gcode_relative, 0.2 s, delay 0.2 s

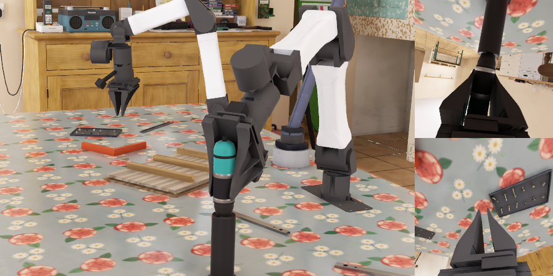R 352 -435 83, -9 -12 -99, 77 -63 1, 14. L 491 607 151, 68 48 -56, -58 81 0, 35. Camera 938 1542 473, -40 -89 -22, -92 40 2

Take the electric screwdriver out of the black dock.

T1 G91 G1 X0.3 Y-0.7 Z-0.3 A0.0 B0.0 C0.3 S13.7
T2 G91 G1 X1.9 Y2.0 Z19.1 A0.4 B-0.7 C0.0 S24.6
